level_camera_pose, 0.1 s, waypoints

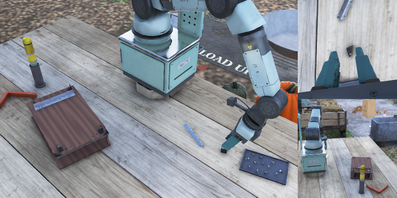R 261 813 706, -39 91 13, 48 8 87, 31. Camera 871, -1 66 75, 100 1 0
R565703427461591513548508587031

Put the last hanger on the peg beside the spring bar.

R566706426453587516533501594012
